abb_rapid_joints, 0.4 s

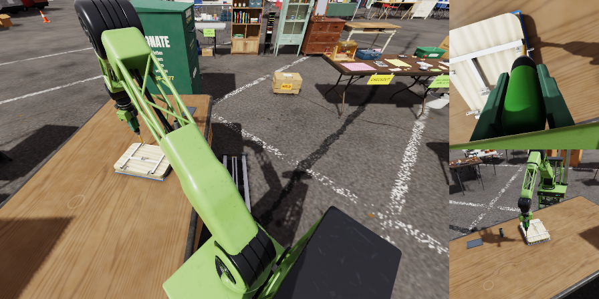R joints 3 45 89 1 45 -37, 943 -41 169, 0 0 -100, 56 -83 0, 33. Torso joints 626. Base. Camera -1 138 790, 51 -49 -71, -70 -72 0
MoveAbsJ [2.7,45.1,89.4,0.7,45.4,-37.0], vmax, fine, tool0;
g_MoveTo 32.7;
Set_torso [626.0];
Set_base [0.0,0.0,0.0];

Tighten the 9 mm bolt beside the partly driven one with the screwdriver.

MoveAbsJ [2.7,45.3,89.2,0.8,45.5,-37.1], vmax, fine, tool0;
g_MoveTo 0.4;
